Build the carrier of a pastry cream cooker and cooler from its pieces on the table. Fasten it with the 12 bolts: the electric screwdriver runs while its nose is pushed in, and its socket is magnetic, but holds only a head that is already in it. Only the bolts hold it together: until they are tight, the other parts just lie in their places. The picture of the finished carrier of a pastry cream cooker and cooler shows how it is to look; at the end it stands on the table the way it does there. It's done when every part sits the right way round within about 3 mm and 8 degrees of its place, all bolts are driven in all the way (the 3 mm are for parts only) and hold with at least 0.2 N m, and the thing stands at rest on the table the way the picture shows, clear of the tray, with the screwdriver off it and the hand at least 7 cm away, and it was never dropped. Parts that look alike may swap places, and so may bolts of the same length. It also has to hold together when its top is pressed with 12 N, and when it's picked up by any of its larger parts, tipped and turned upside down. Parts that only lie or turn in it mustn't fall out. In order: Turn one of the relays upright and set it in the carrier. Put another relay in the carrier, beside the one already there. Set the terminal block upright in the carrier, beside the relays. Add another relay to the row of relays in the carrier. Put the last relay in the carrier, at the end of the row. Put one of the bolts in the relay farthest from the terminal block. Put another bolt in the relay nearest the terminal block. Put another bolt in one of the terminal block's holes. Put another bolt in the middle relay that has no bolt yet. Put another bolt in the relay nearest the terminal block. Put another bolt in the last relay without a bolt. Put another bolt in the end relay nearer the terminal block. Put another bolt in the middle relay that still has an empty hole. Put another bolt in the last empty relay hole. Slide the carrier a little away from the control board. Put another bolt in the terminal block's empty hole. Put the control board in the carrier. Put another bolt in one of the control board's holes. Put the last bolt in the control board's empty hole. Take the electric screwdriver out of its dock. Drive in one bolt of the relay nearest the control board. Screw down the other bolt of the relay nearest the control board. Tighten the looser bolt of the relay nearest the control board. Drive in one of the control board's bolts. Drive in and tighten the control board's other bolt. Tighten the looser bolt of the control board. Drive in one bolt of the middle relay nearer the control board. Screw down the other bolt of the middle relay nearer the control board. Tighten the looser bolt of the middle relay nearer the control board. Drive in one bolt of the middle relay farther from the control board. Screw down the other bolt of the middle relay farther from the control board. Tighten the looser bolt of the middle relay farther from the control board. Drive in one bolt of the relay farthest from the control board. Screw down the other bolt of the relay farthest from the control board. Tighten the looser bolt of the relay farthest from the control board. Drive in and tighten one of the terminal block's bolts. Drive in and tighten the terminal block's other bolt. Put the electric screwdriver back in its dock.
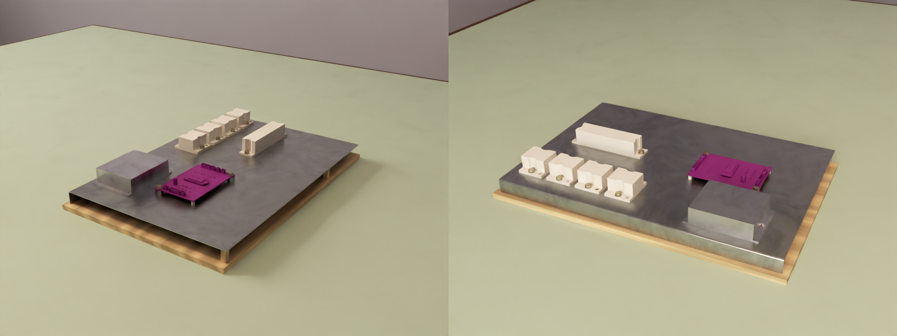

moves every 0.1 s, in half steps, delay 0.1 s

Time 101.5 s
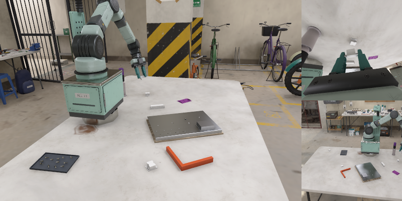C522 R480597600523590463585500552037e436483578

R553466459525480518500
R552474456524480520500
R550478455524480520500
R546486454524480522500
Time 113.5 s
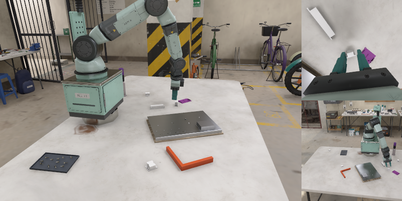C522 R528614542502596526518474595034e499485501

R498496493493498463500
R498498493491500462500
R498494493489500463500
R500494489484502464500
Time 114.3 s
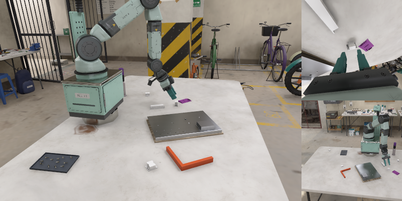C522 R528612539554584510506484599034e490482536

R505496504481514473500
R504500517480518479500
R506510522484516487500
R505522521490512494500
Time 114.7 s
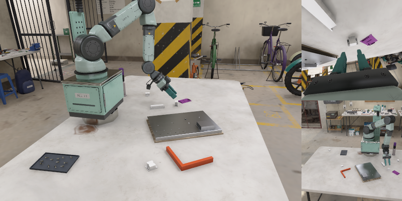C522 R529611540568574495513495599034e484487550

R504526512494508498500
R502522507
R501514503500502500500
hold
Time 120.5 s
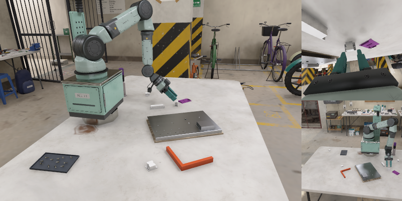C522 R530616543569571487519500598034e482494558

R500520496
R499526497
R499526497
R500522500
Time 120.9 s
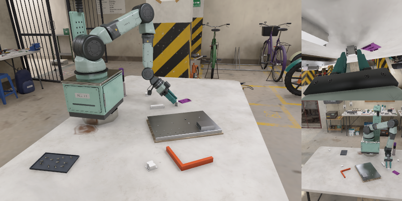C522 R530621542569571487519500598034e484498559

R500516500
R500508500500500500496
hold
R500502500500500500496
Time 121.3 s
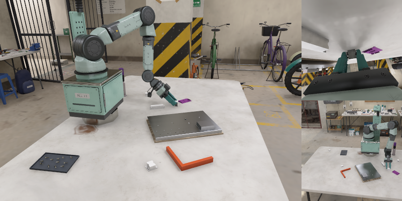C522 R530624542569571487519500598030e485501560

hold
R500500500500500500496
hold
R500500500500500500496
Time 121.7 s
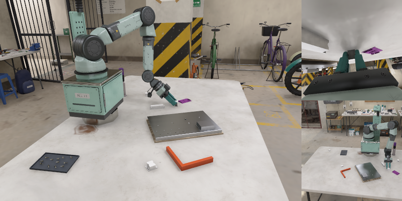C522 R530624542569571487519500598023e485501560

hold
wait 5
Re508498490
hold
hold
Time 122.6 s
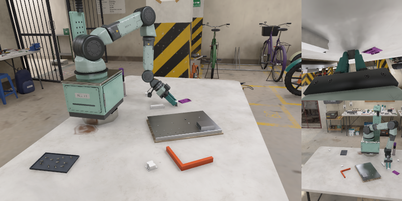C522 R530624542569571487519500598022e486501559

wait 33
R500498500
R500492500
R499484497
R498472495501498503500
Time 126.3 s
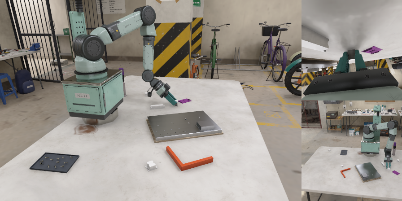C522 R530623542569571487519500598022e486500558

R496464488502498507500
R492466471502496516500
R486474458504494523500
R482480443505492530500
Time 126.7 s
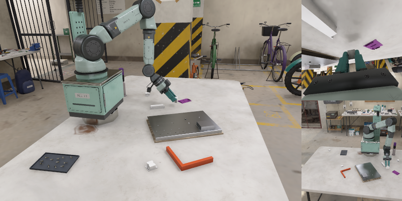C522 R528616538563577489517500599022e486491552

R476482435505492536500
R478484431504492538500
R480486432505492536500
R480488432505492536500
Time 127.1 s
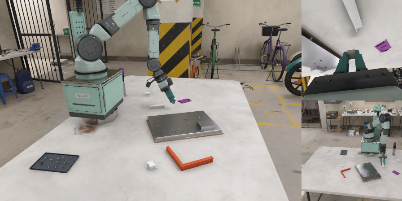C522 R523612522540592496510500599022e490477527

R480488432504492538500
R478490431502490537500
R477490428501490537500
R476494430501492535500
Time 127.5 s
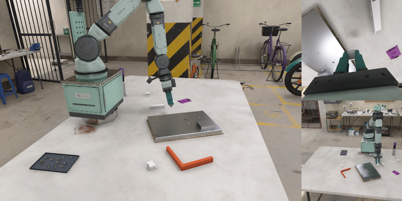C522 R519610509517599499504500600022e490473511

R476496430501492537500
R475496432501492537500
R476496430501492537500
R477498428499492536500
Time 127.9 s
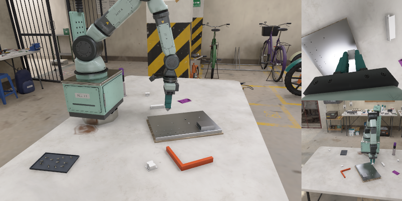C522 R513608492487599500497499600022e491474494

R479498429499490536500
R480500432497490535500
R479502429496492537500
R478502431496492537500
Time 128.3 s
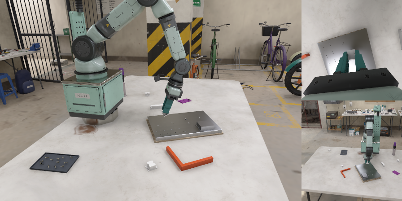C522 R509608479464593497491500600022e494479488

R479502429494490536500
R481504434495490535500
R481506439495492530500
R485508447496494526500
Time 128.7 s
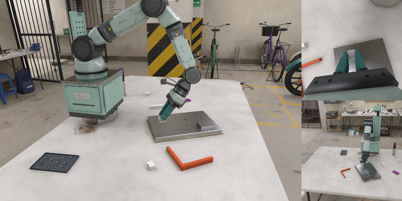C522 R505609464441580491485500599022e500490484

R487514456496494522500
R492524471496496516500
R497528481496498509500
R499524491499498504500
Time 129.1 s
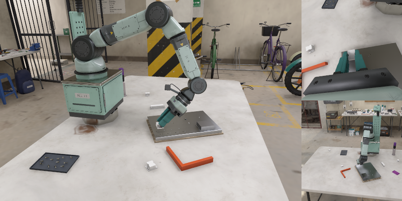C522 R502612456430571487482500598022e504500481

R499518497
R500510500
hold
hold
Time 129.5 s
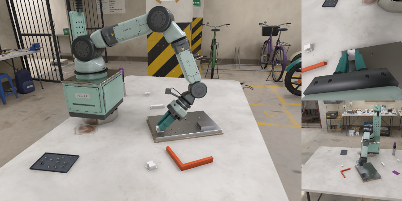C522 R502615455430570486481500598022e506504481

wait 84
R500502500
R498504499
R498506499
R499506497
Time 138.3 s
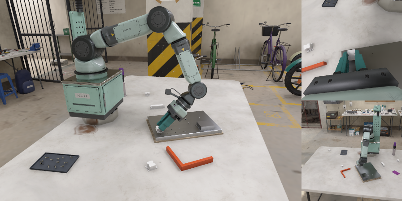C522 R502616455430570486481500598022e506505481

R499506497
R498506499
R500506500
R500506500
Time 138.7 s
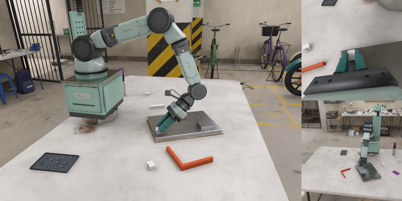C522 R502617455430570486481500598022e506506480

R500504500
R500504500
R500504500
R500506500
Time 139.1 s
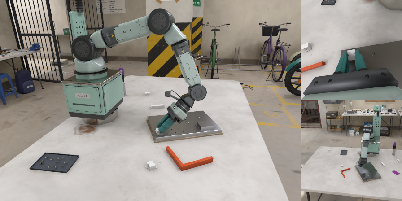C522 R502618455430570486481500598022e506506480

hold
hold
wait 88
R499504502501500498515
R499504502501500498509
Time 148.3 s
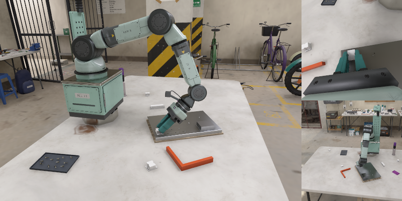C522 R502618455430570486481500598022e506507480

hold
hold
hold
hold
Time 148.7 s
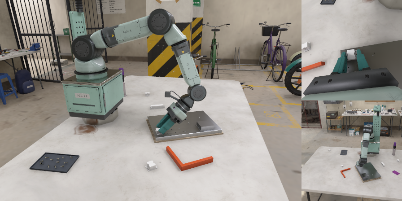C522 R502619455430570487481500598031e506507480

R500498500
R500490500
R501476498
R501462496500502500500
R499460491501508496500
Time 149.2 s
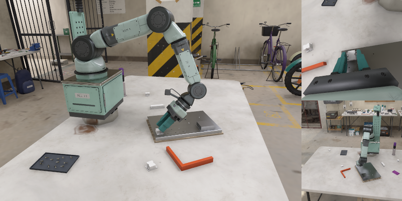C522 R502615455430570487481500598031e506505480

R496466483501516492500
R494476472501524486503
R492488465500528483500
R490496460501532481500
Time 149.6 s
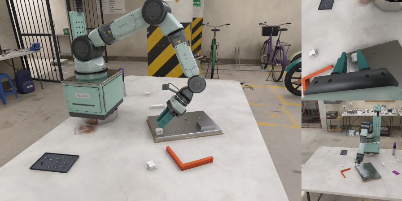C522 R501609450435576496495500600031e501497476

R491502462499532480500
R492502460497532480500
R493502458497532481500
R493504458497532481500
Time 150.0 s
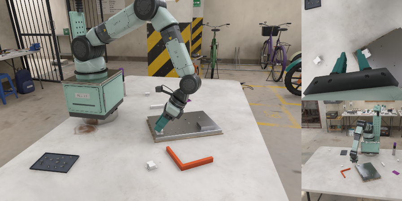C522 R499609442447584510518500598034e495492466

R491504458495532481500
R492504456493532480500
R492504456492532482500
R493504457491532484500
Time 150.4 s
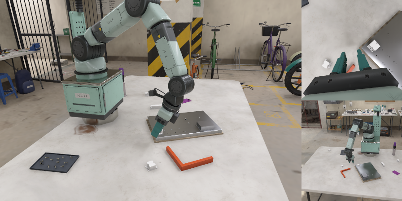C522 R497610433463591517541500591034e488489457

R493504457490532483500
R492504456490532483500
R492506454487532484500
R492510454487532484500
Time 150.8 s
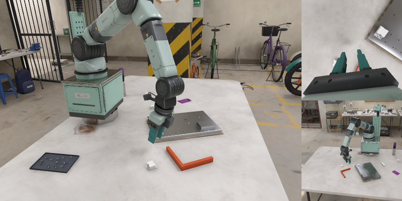C522 R496611423478596517562500579034e481487450

R490512453486532486500
R490512453485532488500
R491512451484532487500
R492510456485528488500
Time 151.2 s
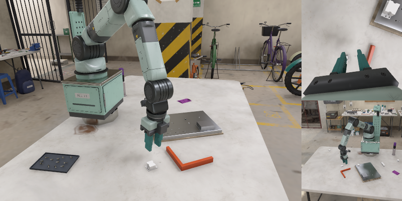C522 R494614413492599510579500562034e477487446

R491510462488526491500
R495516470490520494500
R496522477491514496500
R499524487494508498500
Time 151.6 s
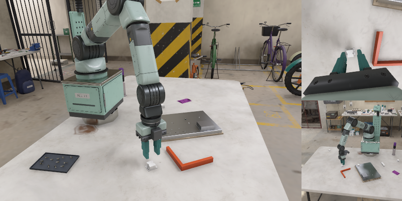C522 R493617406499600502588500547034e474488442

R500522494
R501514498
hold
hold
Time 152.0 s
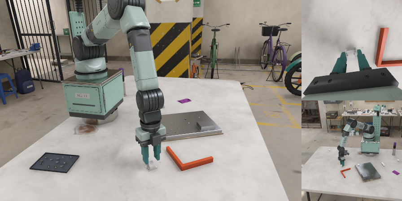C522 R493621404500600500589500545034e475491440

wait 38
R500502500
R499506497
R498512495
R498520495
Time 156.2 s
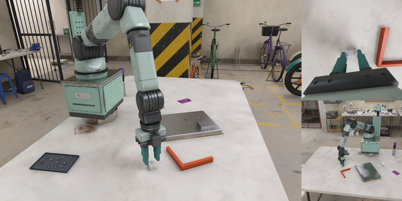C522 R492621404500600500589500545034e475492440

R498524495
R499520497
R501512498500502500496
R500506500
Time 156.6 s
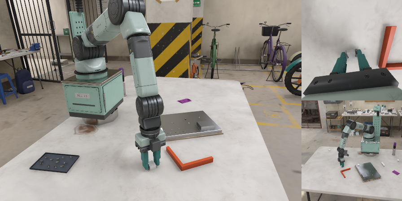C522 R492626403500600500589500545034e475495438

R500502500500500500496
hold
R500500500500500500496
hold
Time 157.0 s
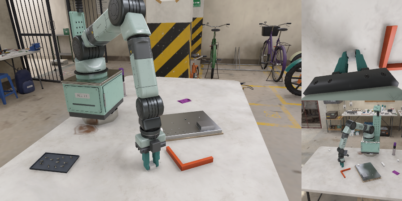C522 R492626403500600500590500544023e475496438

R500500500500500500496
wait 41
R500498500
R500492500
R501484503
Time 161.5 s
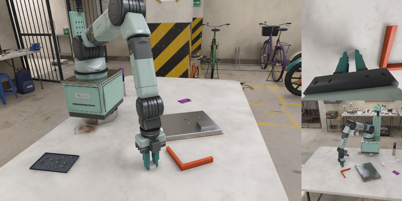C522 R492626403500600500590500544023e475496438

R502472505500496500500
R505464510500492500500
R509464521500486500500
R512470535500476500500
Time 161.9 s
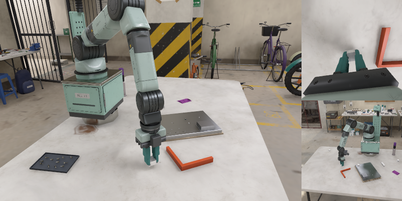C522 R493621404500600500588500547023e474491440

R515476544500468500500
R515480549500466500500
R516484552500464500500
R517486554502464501500
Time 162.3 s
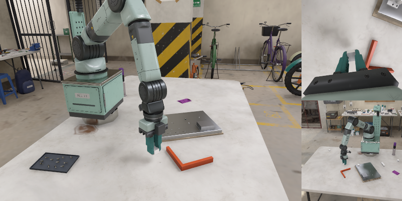C522 R495615413500600500577500564023e474484445

R520486553502464501500
R519488550500466500500
R521488551500464500500
R518490552500464500500
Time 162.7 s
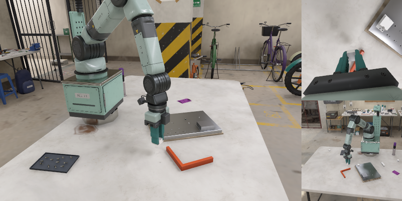C522 R499612424500600500557500582023e476480451

R515492553500464500500
R515494553500464500500
R517498554500464500500
R518500552500466500500
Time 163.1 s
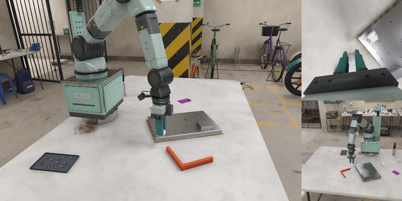C522 R503610436500600500532500595023e478477456

R518500552500464500500
R518500552500464500500
R519502550500466500500
R517506543500470500500
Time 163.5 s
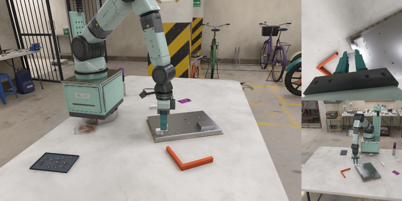C522 R507610447500600500506500600023e481476462

R514510540502472501500
R512516535502478501500
R508524523500486500500
R506528513500490500500
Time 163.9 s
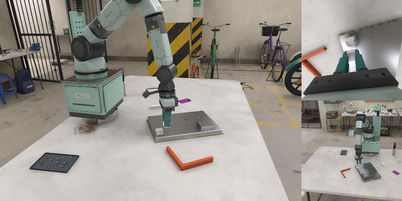C522 R510612455499600500486499599023e484477466

R502526507
R499518502
hold
hold
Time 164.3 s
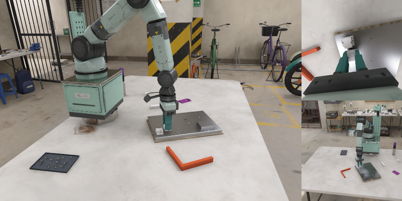C522 R511618457499600500481499598023e488481466

hold
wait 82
R500502500
R501504498
R499504497
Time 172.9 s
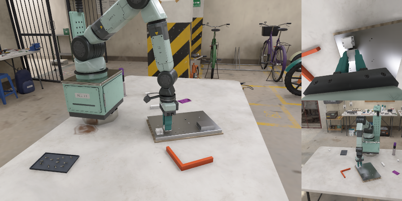C522 R511618457499600500481499598023e488482466

R498506495
R498508495
R500506496
R501504498
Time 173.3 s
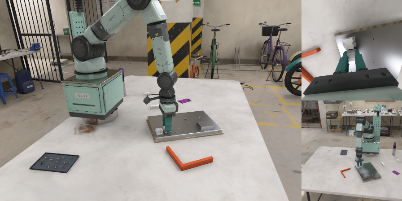C522 R510619456499600500481499598023e488483465

R500504500
R500504500
R500504500
R500506500
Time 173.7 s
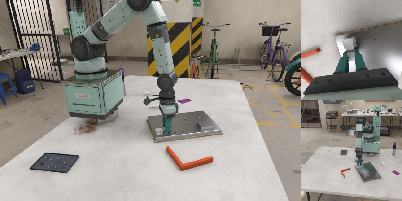C522 R511620456499600500481499598023e489484464

hold
R500504500
hold
hold
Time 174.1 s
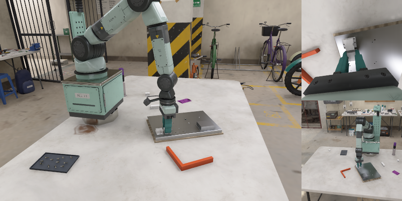C522 R511621456499600500481500598023e489484465

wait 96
R500504500500500500514
R500504500500500500508
hold
hold
hold
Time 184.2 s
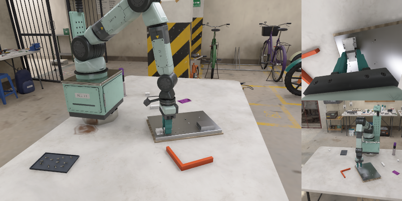C522 R511621456499600500481500598031e489484465

R500496500
R500488500
R499474502
R500462504500502500500
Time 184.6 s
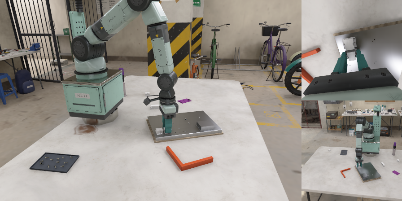C522 R511619456499600500481500598031e489483465

R505452515500508500500
R507444531500516500500
R510434547500524500500
R510428558500530500540
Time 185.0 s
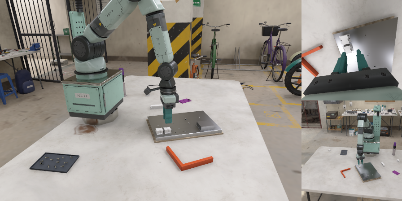C522 R512608461500600500490500599031e485475470

R511426565500534500540
R513428570501536498540
R513436572499536497540
R510444573500536496527
